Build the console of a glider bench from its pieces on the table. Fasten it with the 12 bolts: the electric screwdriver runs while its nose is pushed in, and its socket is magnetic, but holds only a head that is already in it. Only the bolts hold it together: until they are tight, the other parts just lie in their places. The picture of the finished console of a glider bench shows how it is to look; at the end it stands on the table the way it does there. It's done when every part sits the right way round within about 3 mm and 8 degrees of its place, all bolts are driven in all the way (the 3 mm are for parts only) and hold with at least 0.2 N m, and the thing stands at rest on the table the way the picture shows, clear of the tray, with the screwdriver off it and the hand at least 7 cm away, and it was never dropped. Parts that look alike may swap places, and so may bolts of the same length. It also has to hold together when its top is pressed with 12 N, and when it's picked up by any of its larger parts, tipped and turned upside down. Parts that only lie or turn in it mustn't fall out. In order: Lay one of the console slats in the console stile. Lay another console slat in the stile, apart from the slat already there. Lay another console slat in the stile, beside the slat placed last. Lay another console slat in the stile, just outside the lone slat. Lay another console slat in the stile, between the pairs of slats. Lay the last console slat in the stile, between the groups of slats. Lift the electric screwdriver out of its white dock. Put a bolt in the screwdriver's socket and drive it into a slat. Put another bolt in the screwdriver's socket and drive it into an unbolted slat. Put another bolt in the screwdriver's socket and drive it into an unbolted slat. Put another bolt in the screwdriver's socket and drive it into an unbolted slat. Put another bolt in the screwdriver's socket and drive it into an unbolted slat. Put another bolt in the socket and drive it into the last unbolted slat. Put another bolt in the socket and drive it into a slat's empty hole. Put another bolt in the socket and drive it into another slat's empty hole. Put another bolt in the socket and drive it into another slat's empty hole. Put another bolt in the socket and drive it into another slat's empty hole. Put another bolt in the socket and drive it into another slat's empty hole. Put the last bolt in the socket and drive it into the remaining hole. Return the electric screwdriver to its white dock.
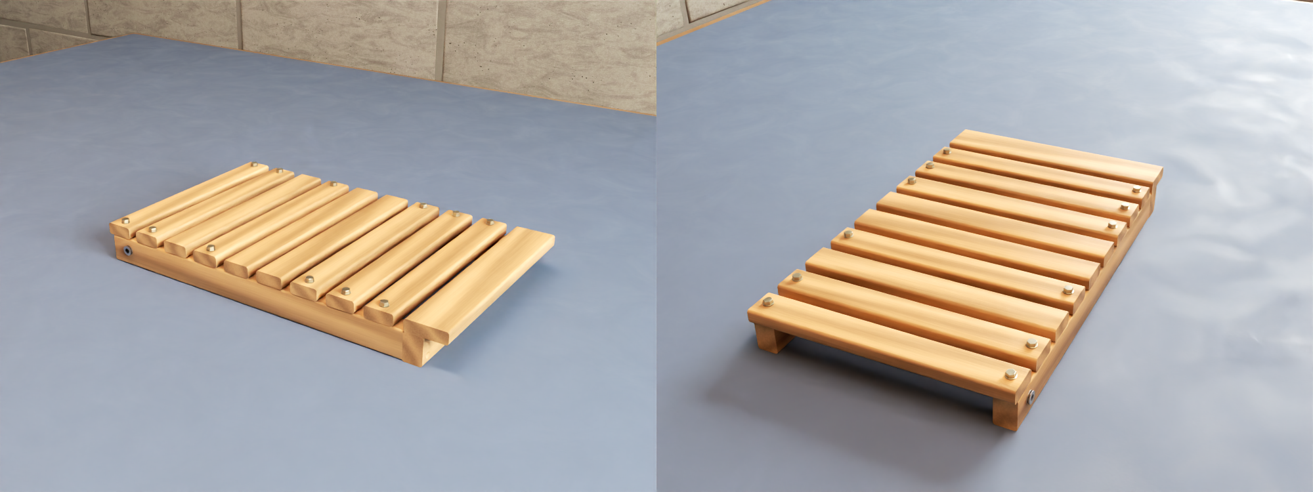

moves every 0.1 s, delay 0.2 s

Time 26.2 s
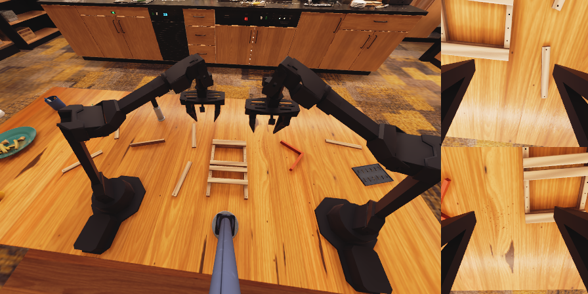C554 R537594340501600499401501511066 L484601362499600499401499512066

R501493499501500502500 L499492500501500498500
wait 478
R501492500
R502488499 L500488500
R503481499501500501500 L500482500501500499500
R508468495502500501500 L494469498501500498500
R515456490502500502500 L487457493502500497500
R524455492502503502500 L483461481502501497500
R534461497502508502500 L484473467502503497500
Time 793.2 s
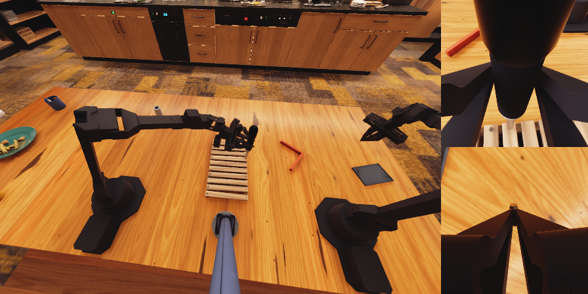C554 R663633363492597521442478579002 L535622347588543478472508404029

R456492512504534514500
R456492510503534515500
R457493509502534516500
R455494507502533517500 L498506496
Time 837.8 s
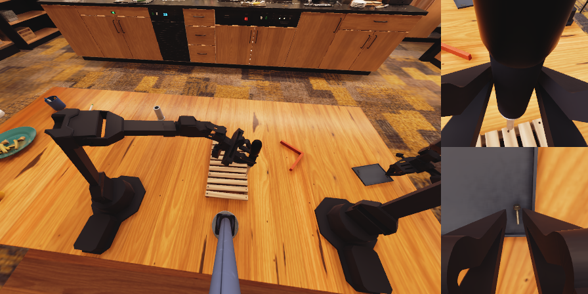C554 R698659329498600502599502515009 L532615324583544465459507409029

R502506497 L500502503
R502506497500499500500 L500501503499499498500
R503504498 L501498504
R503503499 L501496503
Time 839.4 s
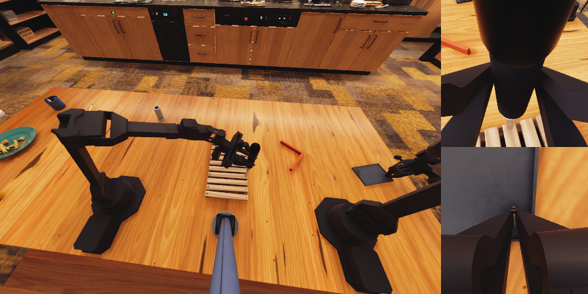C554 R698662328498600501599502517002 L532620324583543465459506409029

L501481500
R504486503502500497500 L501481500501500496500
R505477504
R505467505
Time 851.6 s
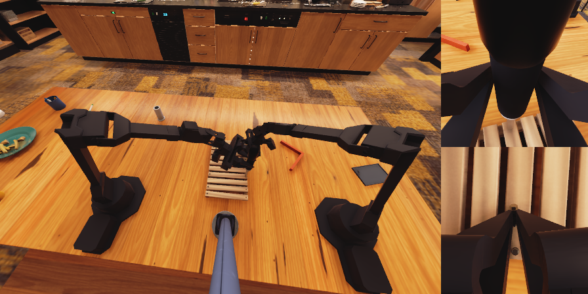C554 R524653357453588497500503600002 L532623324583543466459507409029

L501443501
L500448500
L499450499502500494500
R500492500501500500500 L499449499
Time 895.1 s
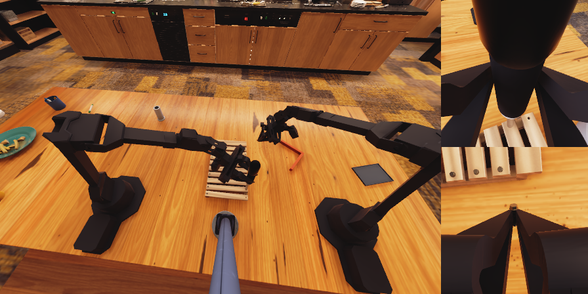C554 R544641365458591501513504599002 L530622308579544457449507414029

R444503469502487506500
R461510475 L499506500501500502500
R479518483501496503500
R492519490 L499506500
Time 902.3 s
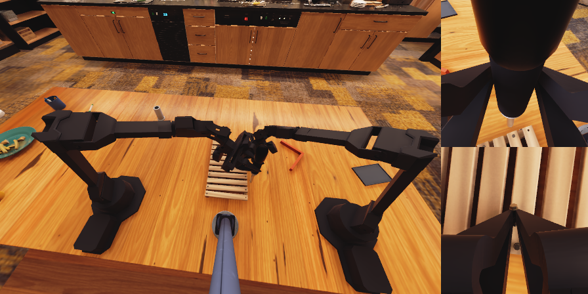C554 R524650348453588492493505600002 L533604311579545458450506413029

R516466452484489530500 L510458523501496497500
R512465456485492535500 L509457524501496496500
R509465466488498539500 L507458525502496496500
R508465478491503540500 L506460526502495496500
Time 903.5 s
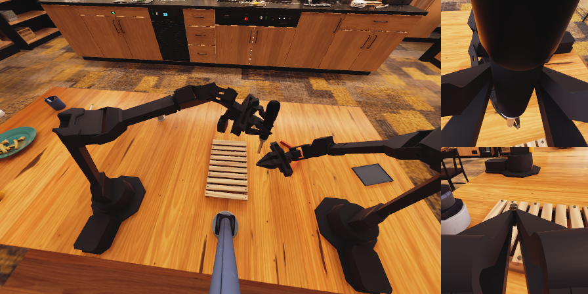C554 R536627330402513484484502599002 L538584331583546469462507408029

R497476508 L498482499501499496500
R497481506504500502500 L497477497501500495500
R498483505 L497476497
hold
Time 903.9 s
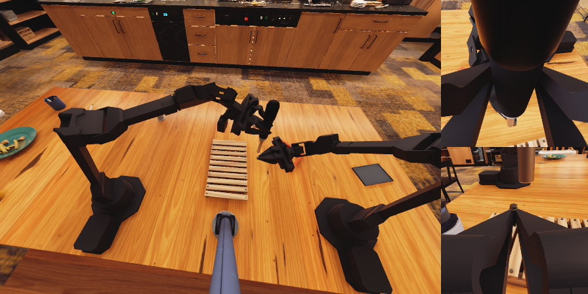C554 R536620332401510487487503599002 L538584332583546469463506408029

R499486504
R499488503
R499490502502500502500
R500493502
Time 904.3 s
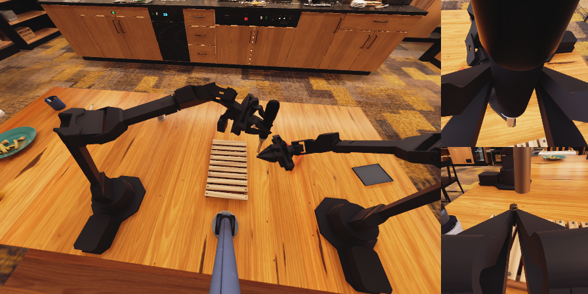C554 R535619333401510486486502599002 L538584332583546470463506407029

R500493502501500502500
hold
hold
hold
hold
hold
hold
hold
hold
hold
hold
hold
hold
hold
hold
hold
hold
hold
hold
hold
hold
hold
hold
hold
hold
hold
hold
hold
hold
hold
hold
hold
hold
R499494501
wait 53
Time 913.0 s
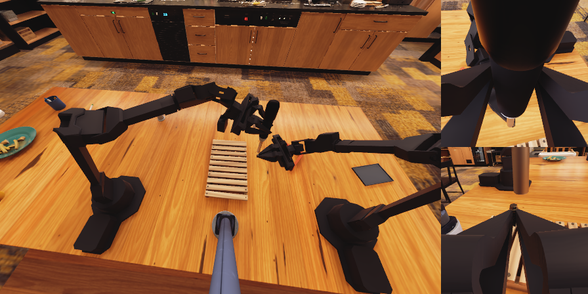C554 R535619333401509486486502599002 L538584332583546469463507408029

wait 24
R499492502
R499487505502501501500
R499484506503501501500
R500482507
R500481506
R500483505
R500483505503500503500 L497479497
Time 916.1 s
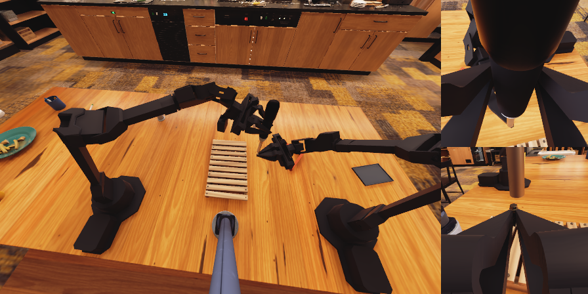C554 R535618334401510487487502599002 L538584332583546469463507408029

R499479504504500504500 L496483497501500497500
R499475504504500506500 L496488498501500498500
R498471503504500507500 L496492497501500499500
R498467503505500508500 L496494497
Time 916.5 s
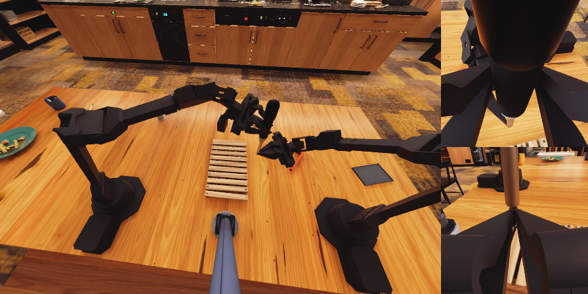C554 R535616335401510487487502599002 L538584332583546469462507408029

R497467502505501508500 L496495497501501500500
R496468502505501508500
R496468502
R497474501504500506500 L498493498501500499500
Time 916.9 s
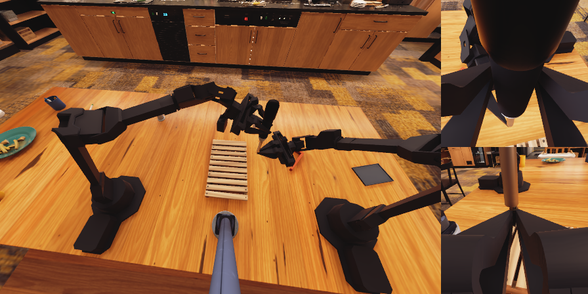C554 R535615335401509486486502599001 L538584332583546470463507408029

R498482501503501503500 L498489498501500498500
R499488501502501502500 L499486497501500497500
hold
hold
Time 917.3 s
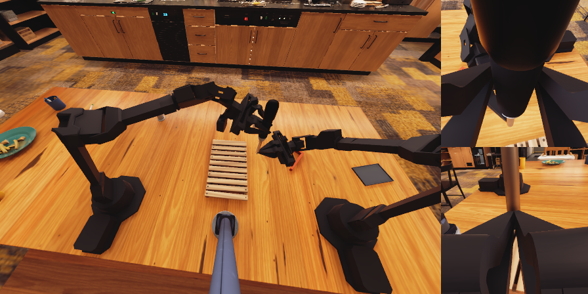C554 R535614335401508486486503599000 L538584332583546470462507408029

hold
hold
hold
hold
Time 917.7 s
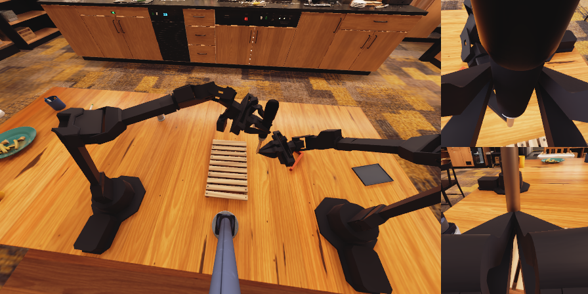C554 R535615335401509486487503599000 L538584332583546470462507408029

hold
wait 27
R499487500502500503514
R499487500502500503512
hold
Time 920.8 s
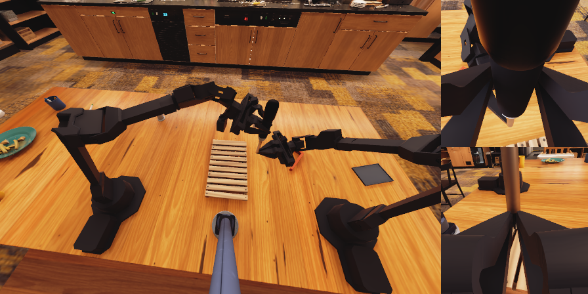C554 R535615335401509486487503599002 L538584332583546470463507408029

hold
hold
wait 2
R503488500
R509491501502500502500
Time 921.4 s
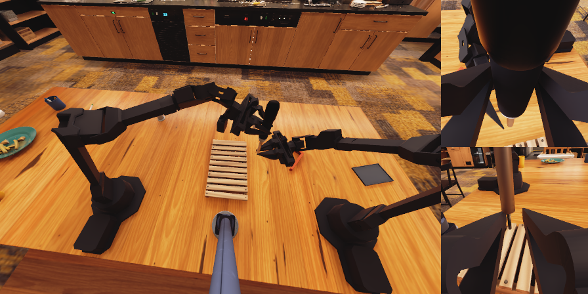C554 R535615335401509487487503599014 L538584331583546469462506408029

R517492502
R525492504
R530492504
R531492503503500501500
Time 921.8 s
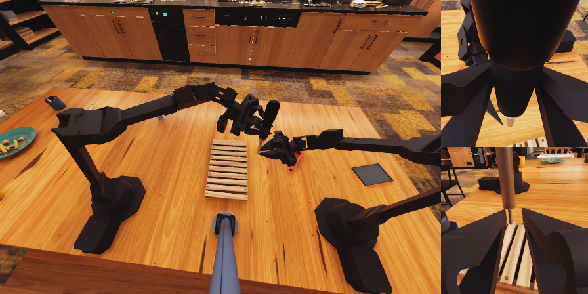C554 R537615335401509486487503599014 L538584331583546469462507408029

R528492502
R523492500
R516493500
R508494500
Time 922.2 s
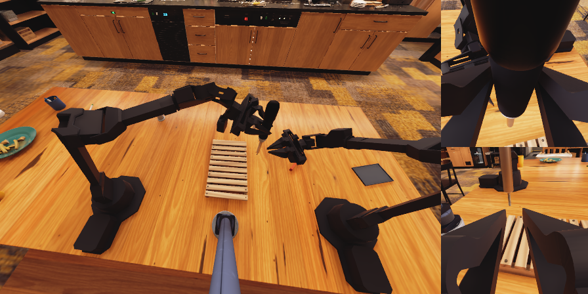C554 R547615337401509487487502599014 L538584331583546469462507408029

hold
hold
R500494500
hold
R500494500501500501500 L498485500
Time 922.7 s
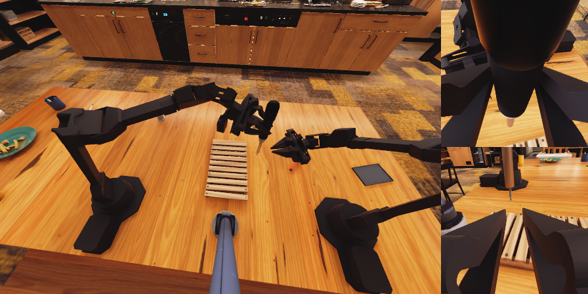C554 R549615337401509487487502599014 L538584331583547469462507408029

hold
hold
hold
hold
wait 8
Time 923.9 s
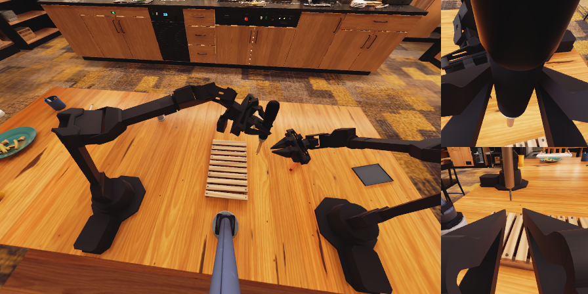C554 R549615337401509487487502599014 L538584331583547469462507408029

hold
hold
hold
hold
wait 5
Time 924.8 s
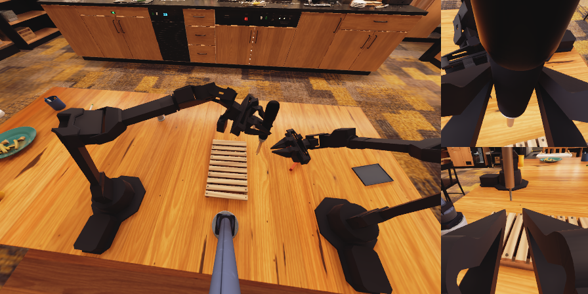C554 R549615337401509487487502599014 L538584331583547469462507408029

hold
hold
hold
hold
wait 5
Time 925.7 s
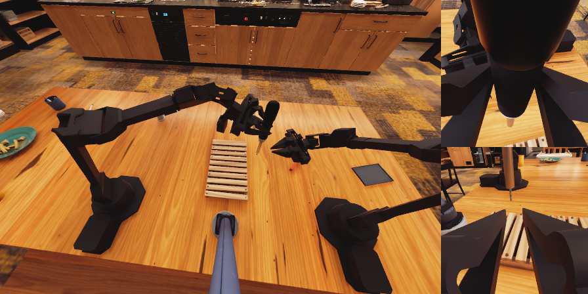C554 R549615337401509487487502599014 L538584331583547469462507408029

hold
hold
hold
hold
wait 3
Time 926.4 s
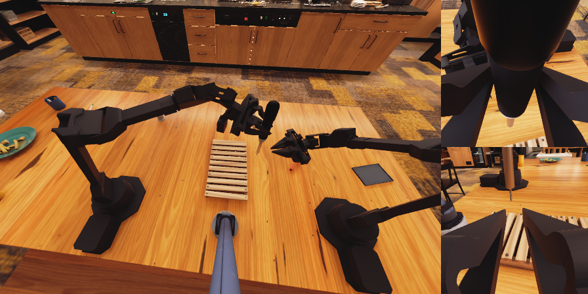C554 R549615337401509487487502599014 L538584331583547469462507408029

hold
hold
hold
hold
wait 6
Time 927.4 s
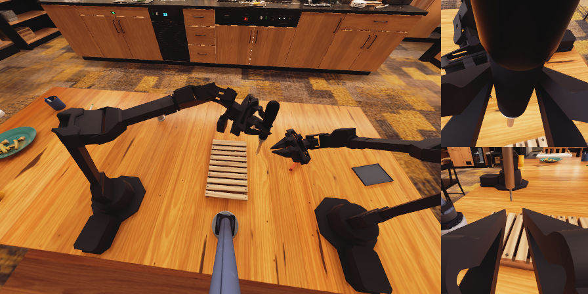C554 R549615337401509487487502599014 L538584331583547469462507408029

hold
hold
hold
hold
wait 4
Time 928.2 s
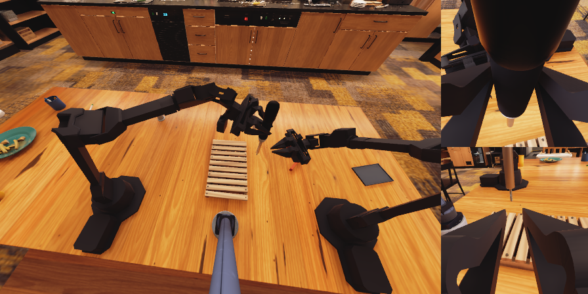C554 R549615337401509487487502599014 L538584331583547469462507408029

hold
hold
hold
hold
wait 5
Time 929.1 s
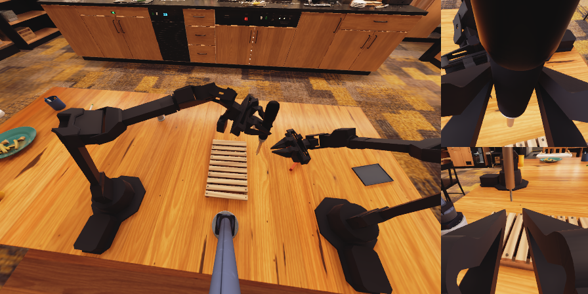C554 R549615337401509487487502599014 L538584331583547469462507408029

hold
hold
hold
hold
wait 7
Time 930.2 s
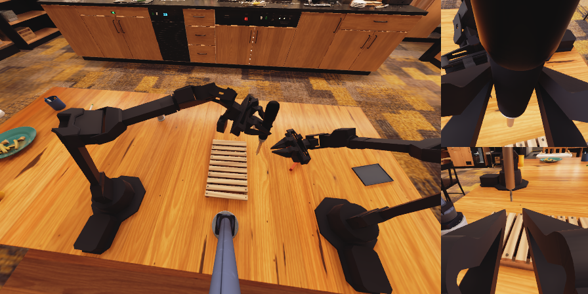C554 R549615337401509487487502599014 L538584331583547469462507408029

hold
hold
hold
hold
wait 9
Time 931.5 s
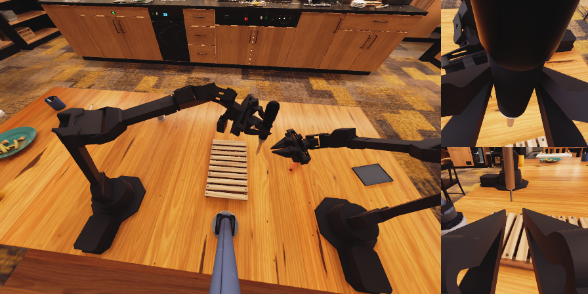C554 R549615337401509487487502599014 L538584331583547469462507408029

hold
hold
hold
hold
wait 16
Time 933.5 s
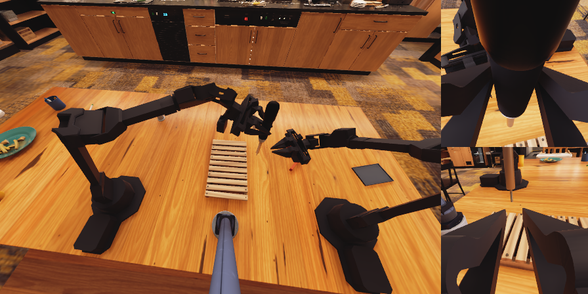C554 R549615337401509487487502599014 L538584331583547469462507408029

hold
hold
hold
hold
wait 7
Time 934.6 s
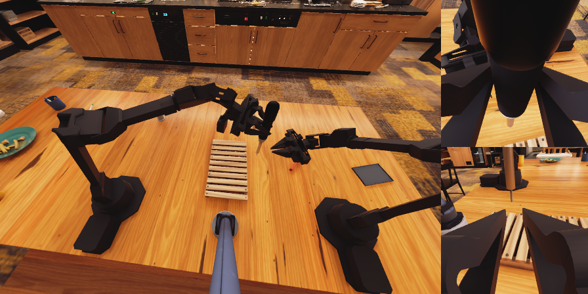C554 R549615337401509487487502599014 L538585331583547469462507408029

hold
hold
hold
hold
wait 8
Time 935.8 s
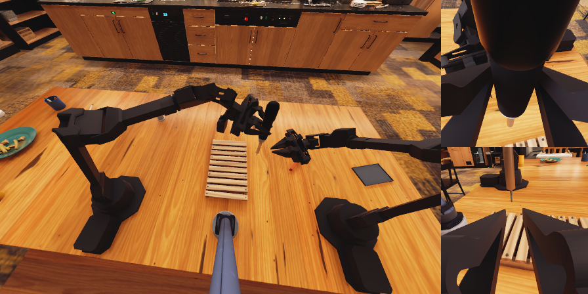C554 R549615337401509487487502599014 L538585331583547469462507408029

hold
hold
hold
hold
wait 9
